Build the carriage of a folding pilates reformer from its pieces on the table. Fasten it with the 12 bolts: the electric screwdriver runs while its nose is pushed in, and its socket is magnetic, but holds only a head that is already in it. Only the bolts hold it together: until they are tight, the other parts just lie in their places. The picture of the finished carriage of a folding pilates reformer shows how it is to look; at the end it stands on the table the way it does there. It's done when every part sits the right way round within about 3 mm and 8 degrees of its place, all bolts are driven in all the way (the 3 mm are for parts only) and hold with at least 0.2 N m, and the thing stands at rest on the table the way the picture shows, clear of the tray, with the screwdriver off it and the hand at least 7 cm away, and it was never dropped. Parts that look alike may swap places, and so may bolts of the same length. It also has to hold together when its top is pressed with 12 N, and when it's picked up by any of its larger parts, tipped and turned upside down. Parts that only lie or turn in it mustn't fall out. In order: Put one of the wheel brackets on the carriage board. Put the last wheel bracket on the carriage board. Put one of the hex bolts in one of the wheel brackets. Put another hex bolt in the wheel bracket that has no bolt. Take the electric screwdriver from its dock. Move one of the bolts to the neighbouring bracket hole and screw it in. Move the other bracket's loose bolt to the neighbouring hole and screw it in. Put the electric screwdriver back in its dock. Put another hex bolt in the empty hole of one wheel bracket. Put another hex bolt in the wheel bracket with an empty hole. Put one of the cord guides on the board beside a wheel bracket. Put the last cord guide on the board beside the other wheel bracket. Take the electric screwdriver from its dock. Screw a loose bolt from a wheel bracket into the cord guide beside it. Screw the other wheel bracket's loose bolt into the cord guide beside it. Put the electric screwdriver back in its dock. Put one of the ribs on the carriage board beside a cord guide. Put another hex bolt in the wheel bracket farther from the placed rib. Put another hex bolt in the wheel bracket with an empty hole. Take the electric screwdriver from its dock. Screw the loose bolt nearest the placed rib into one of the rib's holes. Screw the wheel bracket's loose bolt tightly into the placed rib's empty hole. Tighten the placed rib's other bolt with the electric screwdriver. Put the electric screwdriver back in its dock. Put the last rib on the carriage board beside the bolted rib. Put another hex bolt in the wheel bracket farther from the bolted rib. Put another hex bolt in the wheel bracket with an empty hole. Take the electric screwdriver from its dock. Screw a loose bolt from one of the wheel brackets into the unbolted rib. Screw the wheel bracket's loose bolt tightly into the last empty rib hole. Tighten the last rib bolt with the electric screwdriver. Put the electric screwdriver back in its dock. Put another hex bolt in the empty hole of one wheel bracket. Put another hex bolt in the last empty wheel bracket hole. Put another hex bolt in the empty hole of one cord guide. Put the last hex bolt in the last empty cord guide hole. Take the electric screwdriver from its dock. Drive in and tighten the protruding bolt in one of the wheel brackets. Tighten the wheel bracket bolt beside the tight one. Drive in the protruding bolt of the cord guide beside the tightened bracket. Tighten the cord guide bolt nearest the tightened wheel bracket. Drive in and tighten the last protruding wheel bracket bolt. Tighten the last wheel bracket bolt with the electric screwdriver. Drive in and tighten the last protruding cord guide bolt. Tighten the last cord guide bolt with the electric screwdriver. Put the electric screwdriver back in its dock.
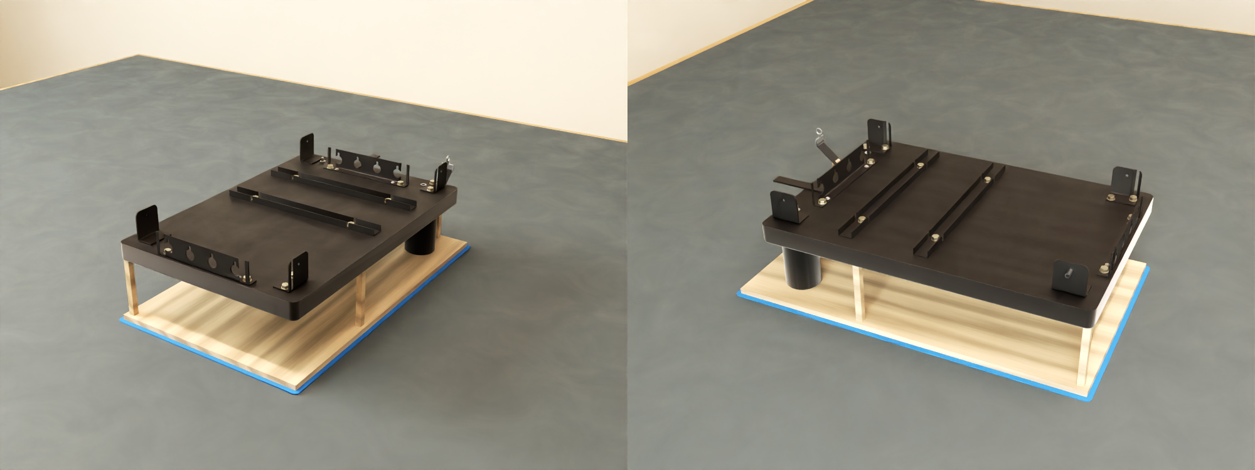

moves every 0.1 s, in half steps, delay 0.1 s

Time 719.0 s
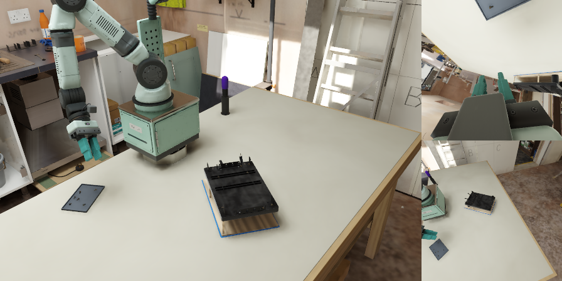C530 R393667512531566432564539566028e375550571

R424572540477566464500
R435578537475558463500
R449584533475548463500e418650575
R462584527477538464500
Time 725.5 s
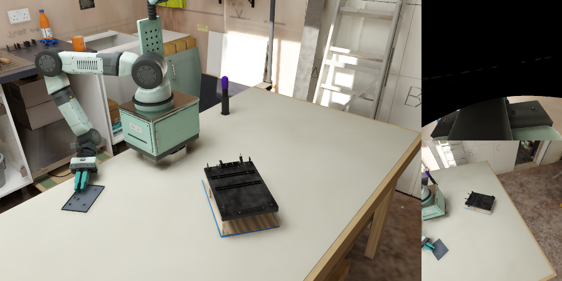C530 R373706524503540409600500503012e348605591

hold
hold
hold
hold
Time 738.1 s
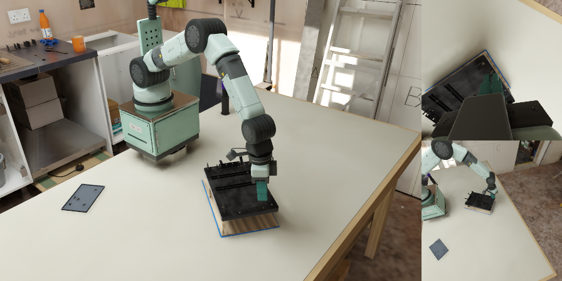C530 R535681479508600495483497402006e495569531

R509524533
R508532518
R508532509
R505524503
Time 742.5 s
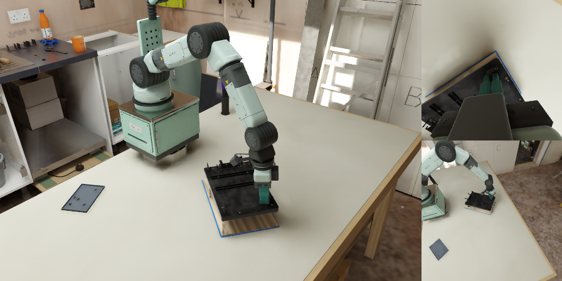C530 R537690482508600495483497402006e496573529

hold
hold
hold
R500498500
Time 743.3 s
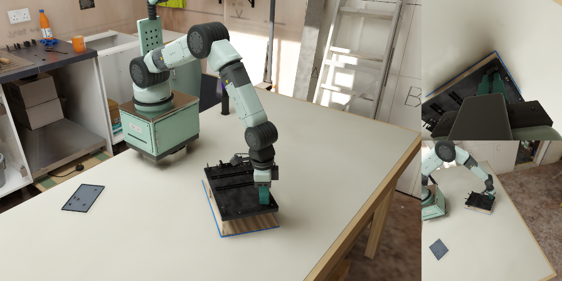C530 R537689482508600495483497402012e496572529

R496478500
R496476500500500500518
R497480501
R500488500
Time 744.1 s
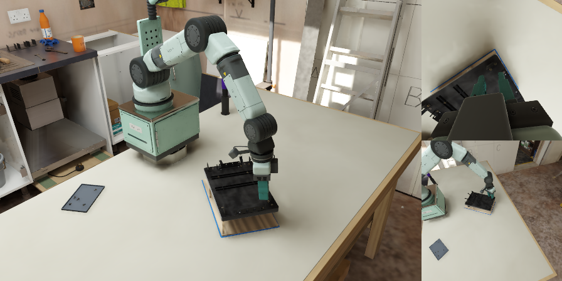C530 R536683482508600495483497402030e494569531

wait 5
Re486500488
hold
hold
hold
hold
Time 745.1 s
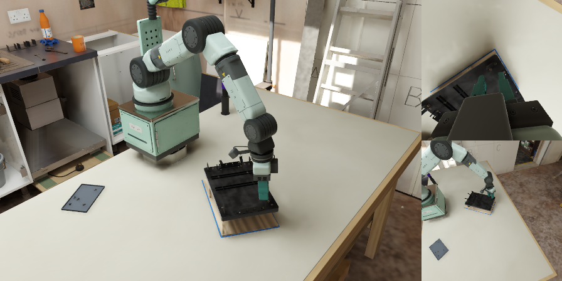C530 R536683482508600495483497402030e492569529

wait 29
R497494501
R490478501503504499500
R471464502508512498500
R442460504517522498500
R414464506523530499500
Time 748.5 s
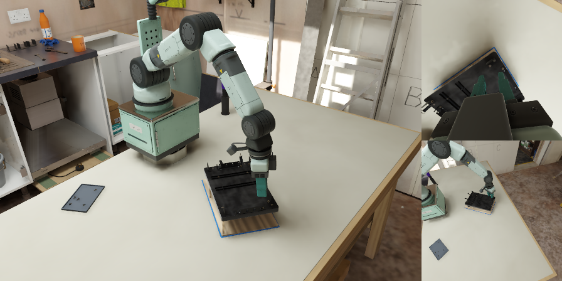C530 R532678483509600499477501403030e487563528

R398476509530536501500
R387484512535542504500
R385490513540546507500
R384492514542548510503
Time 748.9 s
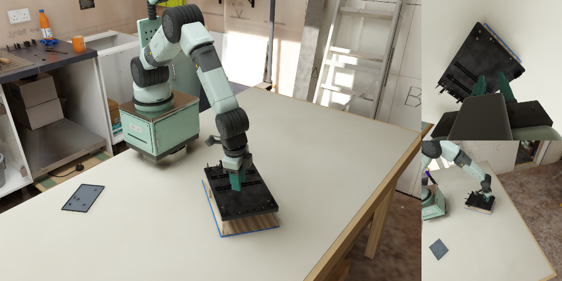C530 R510674484509598518452520415030e473559523

R386496518545550514500
R385500520547550518500
R385502520548548521495
R387504521548546525500
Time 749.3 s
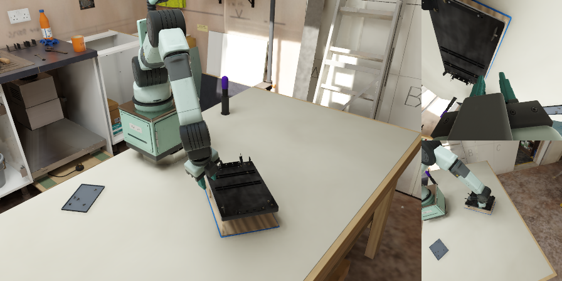C530 R483673488511587548420536452033e463564515

R385506524548544529500
R388506526547540531500
R386508527547536534500
R391508525544530532500
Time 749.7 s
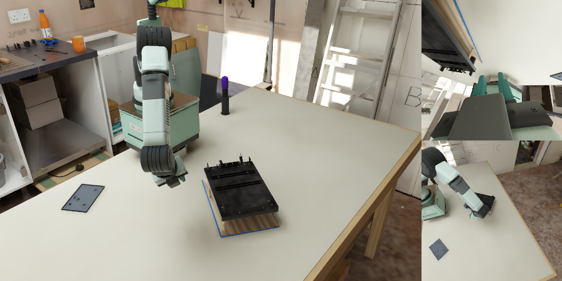C530 R462674493511572569405528486028e455574507

R388510526540526530500
R387512525537520528500
R389514524533514523500
R387518525529510519500
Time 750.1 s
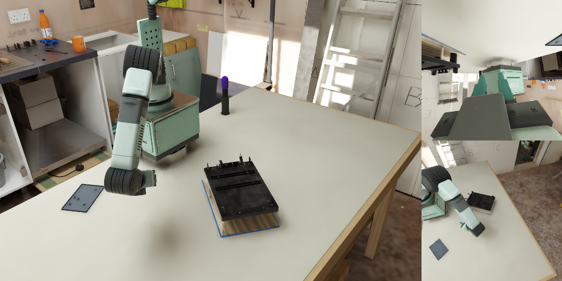C530 R435676498511550586401505510028e446587500

R389520524518504508500
R389522524511500501500
R389524524
R390528523
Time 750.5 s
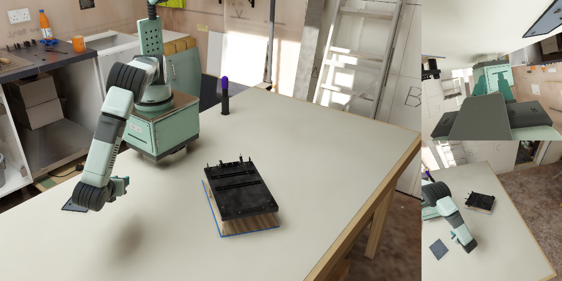C530 R415680503512542590401500513028e433596498

R391528521
R391532521
R390536520
R393540518
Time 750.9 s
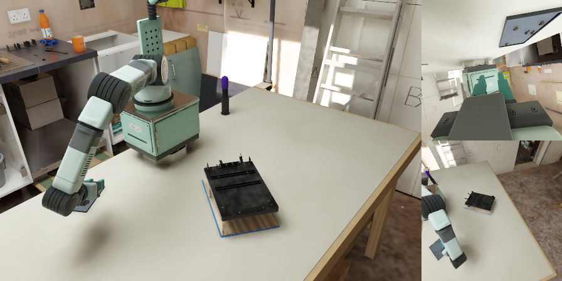C530 R389687507512542590401500513028e419605499

R404542515
R418546511
R438548504
R461546501
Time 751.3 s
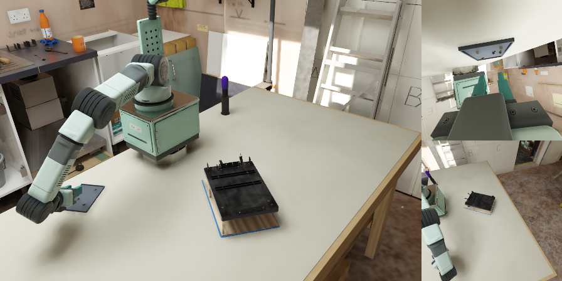C530 R373695509512542590401500513028e407619502

R481538501
R494530499
hold
hold
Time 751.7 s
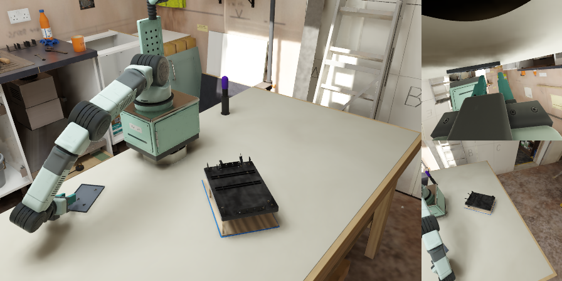C530 R369703509511542590401500512028e404626504

hold
R500500500
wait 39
R500502500500500500484
R500504500
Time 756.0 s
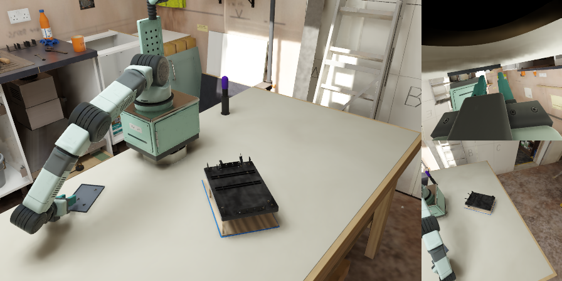C530 R369703509511542590401500512028e404626504

R498506499
R498508499
R499508502
R501508503
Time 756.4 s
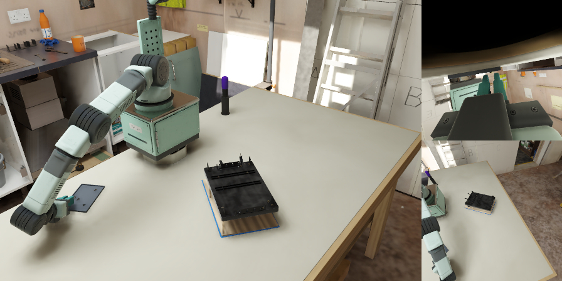C530 R369704509511542590401500512012e403628504

R500508500
hold
R500504500
hold
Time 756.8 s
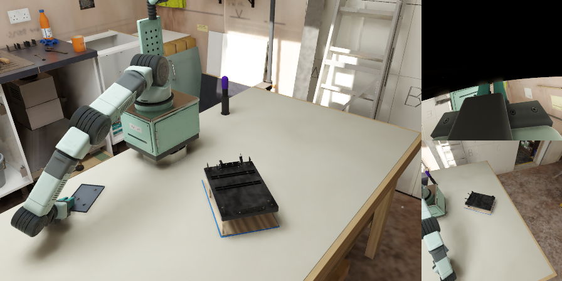C530 R369706509511542590401500512012e403629504

R500502500
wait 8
R500500500500500500488
hold
hold
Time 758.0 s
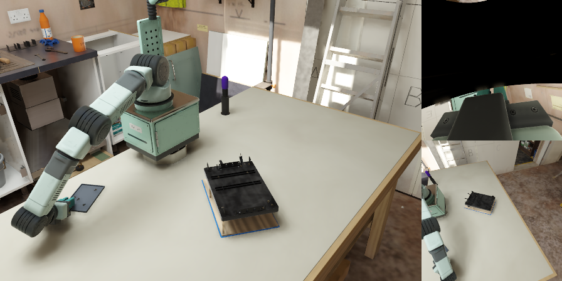C530 R369706509511542590401500512008e403629504

hold
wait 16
R500496500
R502482501
R507464499498500499500
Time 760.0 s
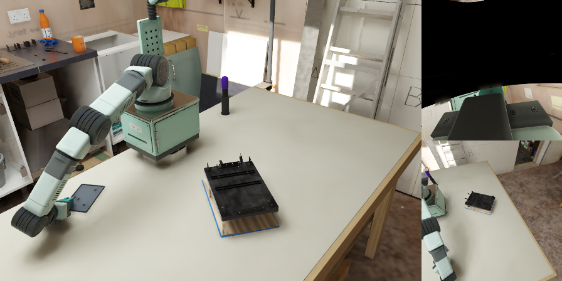C530 R369705509511542590401500512006e404628504

R530454496493498496500
R559452494487494490500
R582460494483492486500
R599466492479492484500
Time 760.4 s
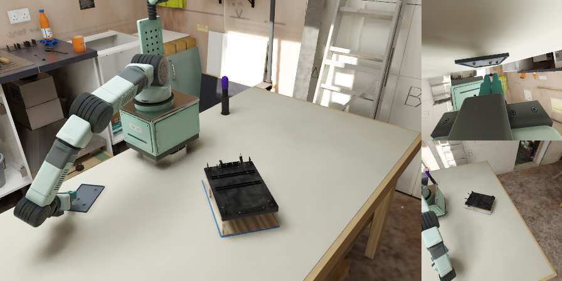C530 R377696509511547588401506509006e412609500

R608472492476490482500
R610478493474488481500
R604482495473486478500
R601484496472484480500
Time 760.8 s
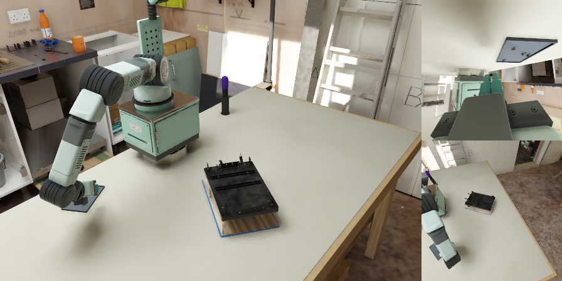C530 R399691508511560579402520499006e423588501

R596484497472482480500
R595486499471482481500
R590486500471482481500
R589486502473480482500
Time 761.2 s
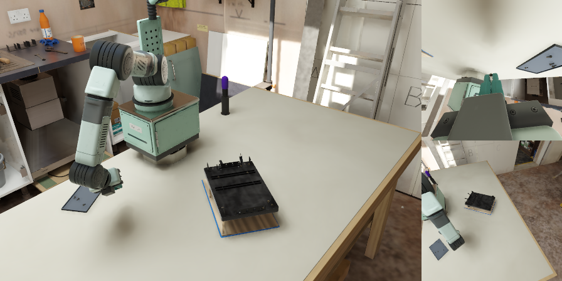C530 R420688508511573567407532481006e431573506

R585486505473480482500
R584486506472478484500
R584486506471478486500
R581486507473478487500
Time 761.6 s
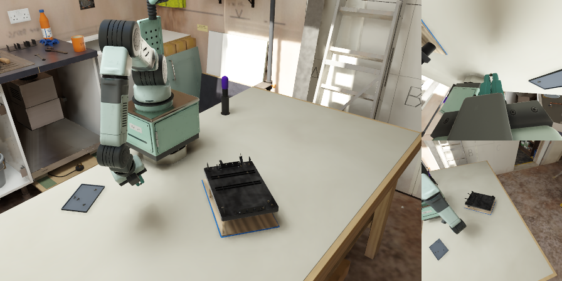C530 R437685509511584553416537460006e437561513

R582486510475478488500
R582486510475476488500
R584484511474474490500
R584484514474474490500
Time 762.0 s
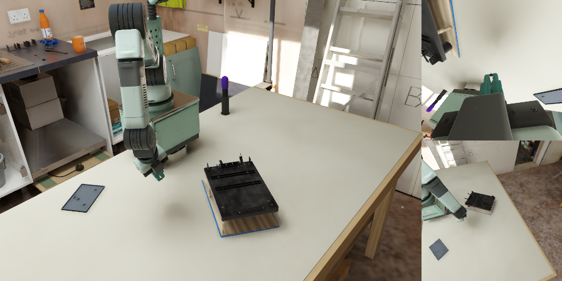C530 R457682511511592537430533437006e443552521

R583484515473474491500
R583484515474474492500
R589484518475474495500
R594484521475472495500
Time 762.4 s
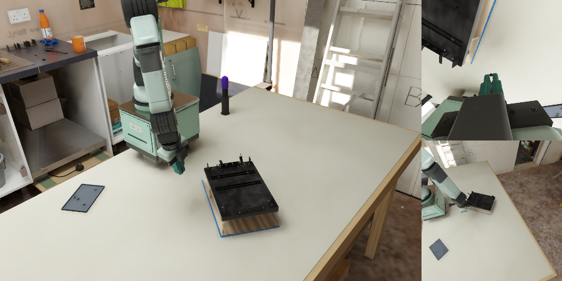C530 R475679515511597521445523420006e452546528

R596484522475472495500
R596484525474472497500
R602486531476472498500
R601488532479474500500
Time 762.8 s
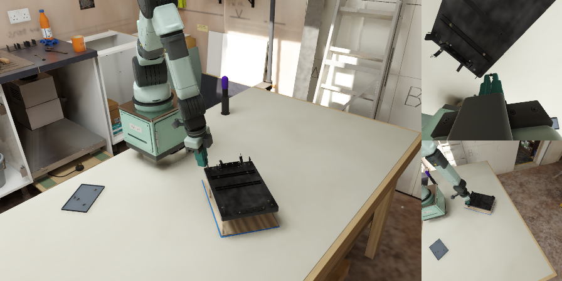C530 R493676520511599507462510408006e466542539

R599492533484476500500
R598498535488478500500
R582510533494482499500
R563520527497488498500
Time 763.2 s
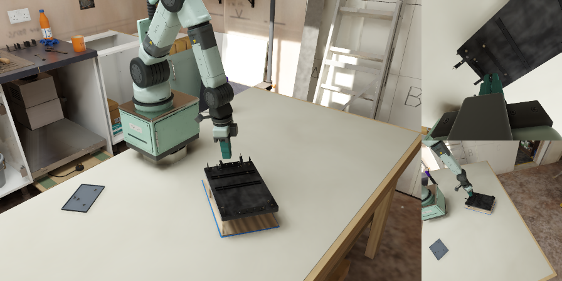C530 R513675527510599498478501403006e481543549

R541528517498492499500
R521532507500494500500
R506522501
hold
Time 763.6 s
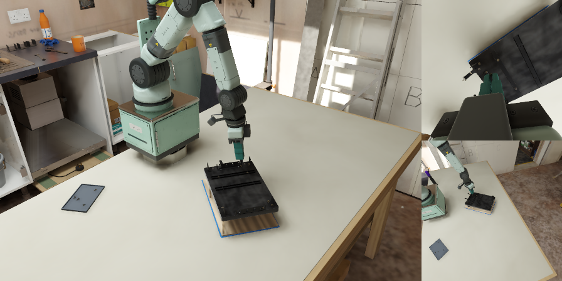C530 R521681530511599498483500401006e487547548

hold
hold
R500500500e498500496
hold
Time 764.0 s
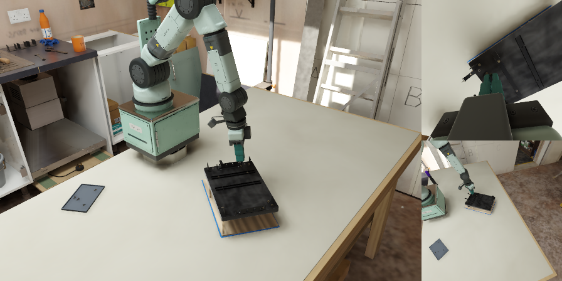C530 R521681530511599498483500401006e487547548

hold
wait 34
R501500507
R505502519
R507502532
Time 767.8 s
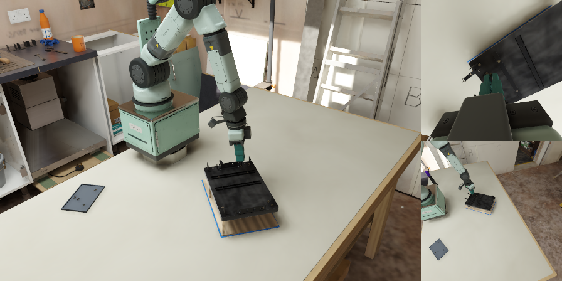C530 R521681531511599498483500401006e487547548

R510504543
R509512540
R511524529
R509532517
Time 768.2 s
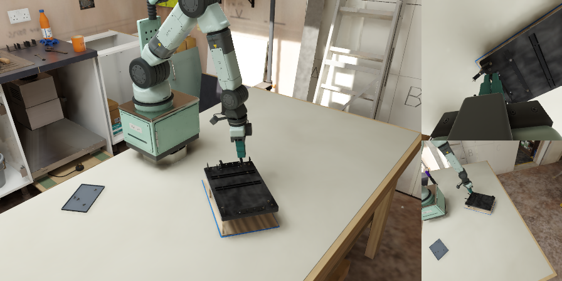C530 R523684539511599498483500401006e492548553

R508530507
R502522501
R501512498
R500506500
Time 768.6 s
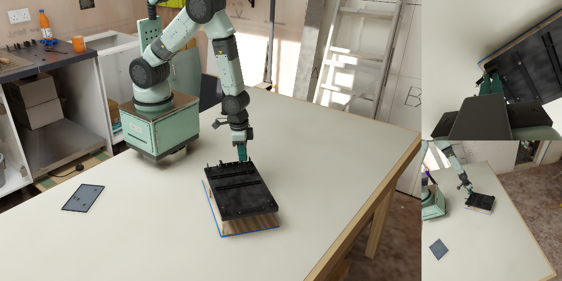C530 R524688540511599498483500401006e495552551

R500504500
hold
R500502500
R500502500
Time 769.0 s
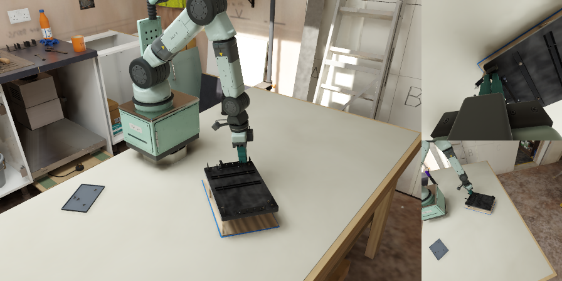C530 R524689540511599498483500401006e495553551

hold
hold
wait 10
R500502500
R500504500
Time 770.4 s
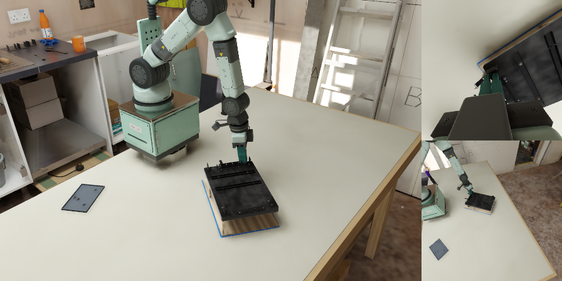C530 R524689540511599498483500401006e496553551

R500506500
hold
R500502500
R500502500
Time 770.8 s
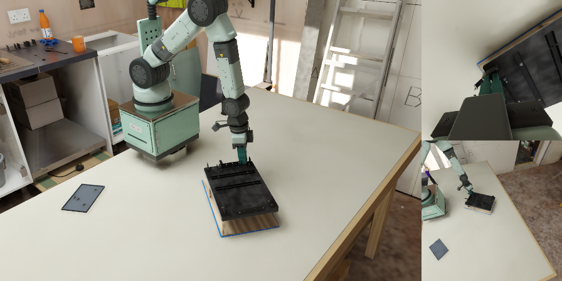C530 R524690540511599498483500401006e496553551

hold
hold
hold
hold
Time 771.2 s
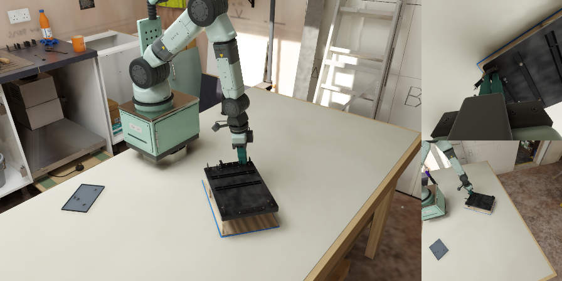C530 R524690540511599498483500401006e496553550

hold
hold
hold
hold
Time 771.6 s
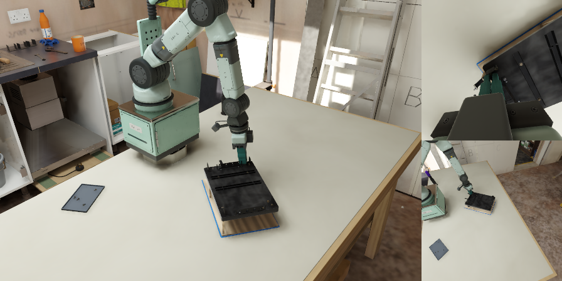C530 R524690540511599498483500401006e496553550

hold
hold
R502502501500500500515
R502502501500500500506
hold
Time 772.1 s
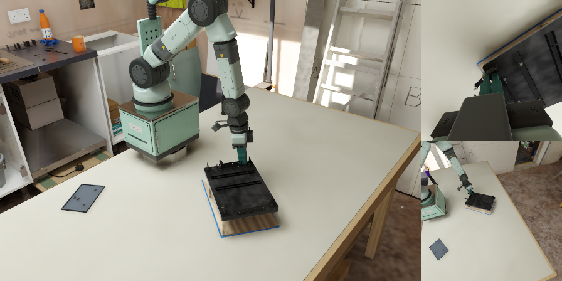C530 R524690540511599498483500401014e496553551

hold
R500500500
R500496500
R500492500
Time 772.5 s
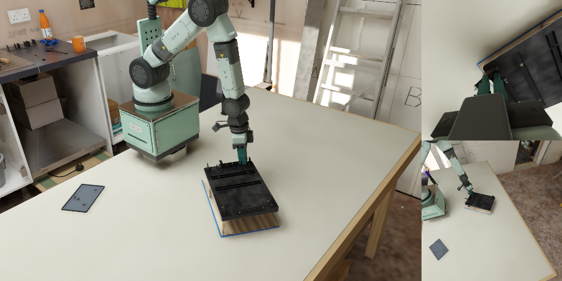C530 R524690540511599498483500401012e496553551

R498488499
R497482501
R497478501
R497476501500500500518
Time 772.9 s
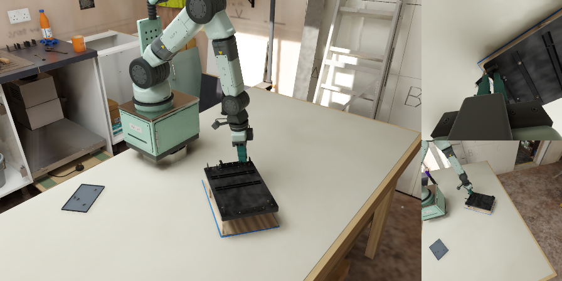C530 R524687540511599498483500401012e494551552

R497480501
R498486499
hold
R500498500
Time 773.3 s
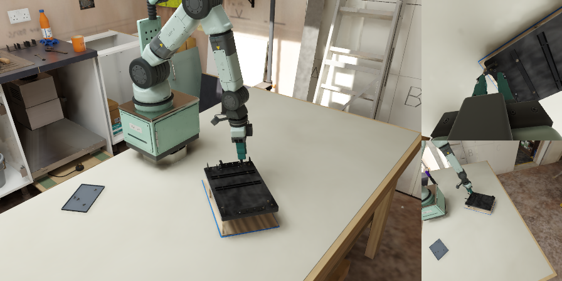C530 R523684540511599498483500401030e492548553

hold
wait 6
Re497500494
hold
hold
